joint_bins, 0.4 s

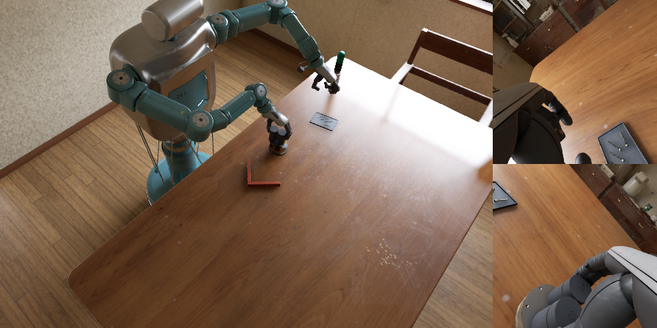R joints 81 -15 -90 75 34 -83 79, 477 179 855, 0 -1 -100, 97 23 0, 60, tips 15 8 125, 23 83 126, 6 83 125. L joints 87 80 -81 110 57 -65 57, 521 442 932, 0 0 -100, -94 -34 0, 26, tips 16 -18 107, 16 -75 107, 6 -44 74. Torso joints 254. Base. Camera 1081 -728 2031, -40 47 -79, 75 66 1

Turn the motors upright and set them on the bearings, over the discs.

134 128 135 132 132 120 125 120 128 131 126 128 126 127 128 127 128 128 128 128 128 128 128 128 70 128 128 128 128 128 128 128 128 128 128 128 128 128
